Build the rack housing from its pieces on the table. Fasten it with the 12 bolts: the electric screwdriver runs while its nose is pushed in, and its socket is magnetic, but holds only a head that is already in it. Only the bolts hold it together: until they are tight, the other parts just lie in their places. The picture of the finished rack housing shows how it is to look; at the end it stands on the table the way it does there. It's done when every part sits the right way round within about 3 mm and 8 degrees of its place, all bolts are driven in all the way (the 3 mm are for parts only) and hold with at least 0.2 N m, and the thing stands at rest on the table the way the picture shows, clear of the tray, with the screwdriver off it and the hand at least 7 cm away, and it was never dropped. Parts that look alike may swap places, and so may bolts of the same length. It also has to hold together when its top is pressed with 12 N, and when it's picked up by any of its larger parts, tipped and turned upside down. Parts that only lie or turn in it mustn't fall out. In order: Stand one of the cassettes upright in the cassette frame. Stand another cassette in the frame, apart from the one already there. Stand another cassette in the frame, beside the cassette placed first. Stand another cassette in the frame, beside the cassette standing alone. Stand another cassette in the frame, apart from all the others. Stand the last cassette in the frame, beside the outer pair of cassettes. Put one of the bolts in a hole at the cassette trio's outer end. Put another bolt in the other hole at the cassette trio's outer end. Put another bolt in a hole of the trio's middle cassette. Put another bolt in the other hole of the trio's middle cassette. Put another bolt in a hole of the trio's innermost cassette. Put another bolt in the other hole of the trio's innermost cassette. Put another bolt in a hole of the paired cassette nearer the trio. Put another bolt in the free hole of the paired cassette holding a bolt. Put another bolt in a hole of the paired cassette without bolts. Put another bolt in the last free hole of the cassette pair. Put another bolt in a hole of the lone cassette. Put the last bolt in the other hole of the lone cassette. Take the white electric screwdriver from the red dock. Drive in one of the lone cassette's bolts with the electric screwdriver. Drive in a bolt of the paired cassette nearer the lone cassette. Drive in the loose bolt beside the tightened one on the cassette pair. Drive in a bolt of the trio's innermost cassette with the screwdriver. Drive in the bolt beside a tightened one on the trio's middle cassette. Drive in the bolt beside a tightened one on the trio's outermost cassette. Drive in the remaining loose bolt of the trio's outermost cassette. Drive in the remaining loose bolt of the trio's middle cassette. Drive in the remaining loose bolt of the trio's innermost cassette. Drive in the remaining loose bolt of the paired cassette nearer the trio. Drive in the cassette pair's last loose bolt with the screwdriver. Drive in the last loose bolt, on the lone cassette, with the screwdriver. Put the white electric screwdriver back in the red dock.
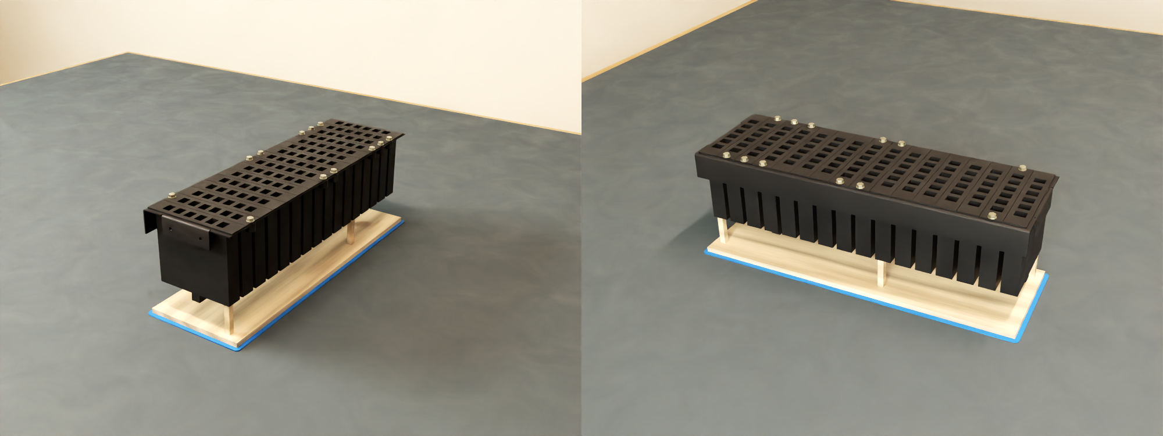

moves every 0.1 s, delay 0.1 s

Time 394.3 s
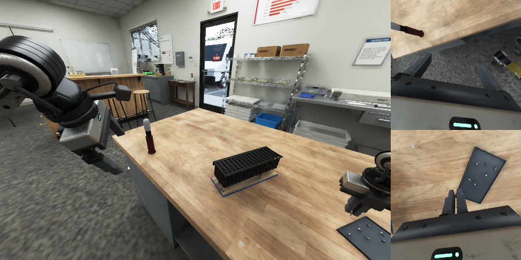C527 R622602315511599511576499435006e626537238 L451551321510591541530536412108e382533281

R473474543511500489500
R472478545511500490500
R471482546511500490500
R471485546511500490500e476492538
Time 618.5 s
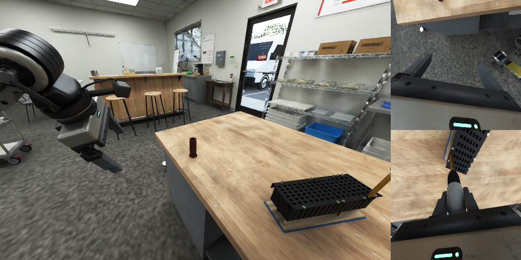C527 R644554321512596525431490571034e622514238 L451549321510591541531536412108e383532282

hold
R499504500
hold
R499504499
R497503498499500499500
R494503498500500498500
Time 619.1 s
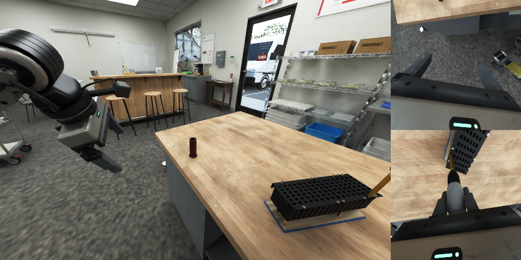C527 R643554321513596525431490571034e622514238 L451549321510591541531536412108e383532282

R491503497500500495500
R489503496501500493500
R488503496501500492500
R488503496502500492500
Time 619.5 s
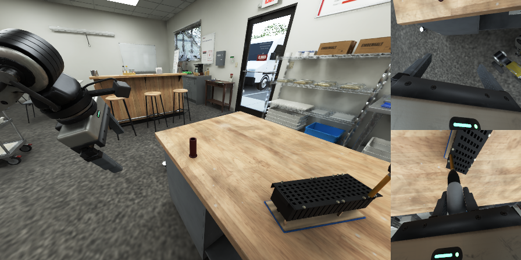C527 R640553320522594528430495571034e623514234 L451549321510591541531536412108e383532282

R491505497501500494500
R494506498501500496500
R497508499
R499508500
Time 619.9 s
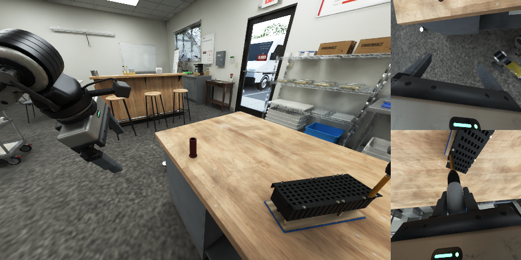C527 R636554319531590530430500571034e624514232 L451549321510591541531536412108e383532282

R501508500499500501500
R501508500
hold
R501508499
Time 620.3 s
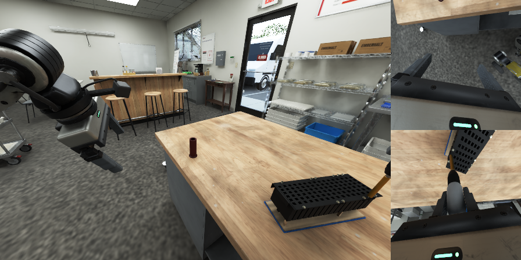C527 R636554319531590530430500571034e624515231 L451549321510591541531536412108e383532282

hold
hold
R501508500
R500508500
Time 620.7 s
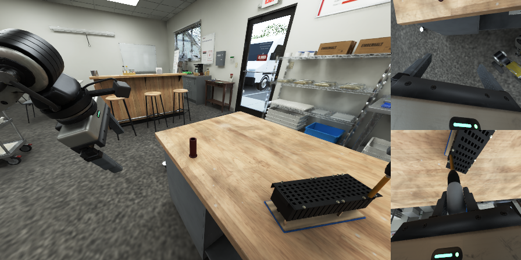C527 R636554319531590530430500571034e624515231 L451549321510591541531536412108e383532282

hold
hold
R501508500
hold
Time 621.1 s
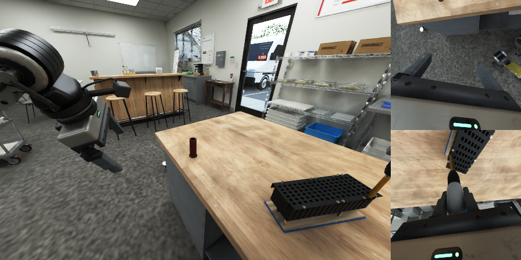C527 R636554319531590530430500571034e624515231 L451549321510591541531536412108e383532282

hold
hold
hold
hold
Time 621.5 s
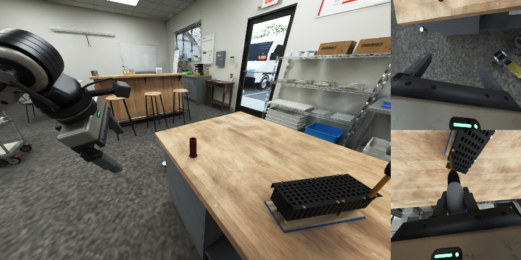C527 R636554319531590530430500571034e624515231 L451549321510591541531536412108e383532282

hold
hold
hold
R500508500
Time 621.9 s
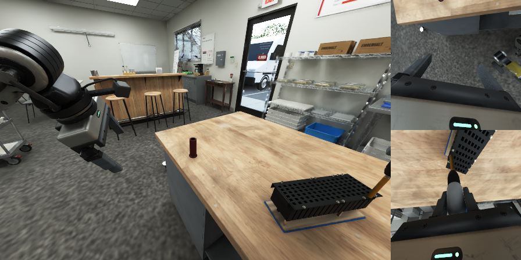C527 R636554319531590530430500571034e624515231 L451549321510591541531536412108e383532282

hold
hold
R501508500
hold
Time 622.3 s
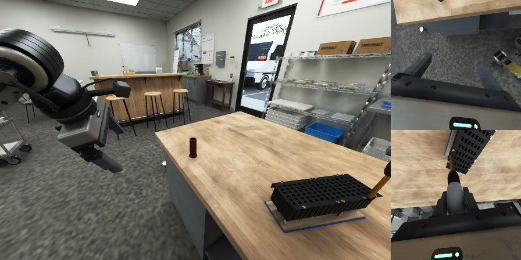C527 R636554319531590530430501571034e624515231 L451549321510591541531536412108e383532282

hold
hold
hold
hold
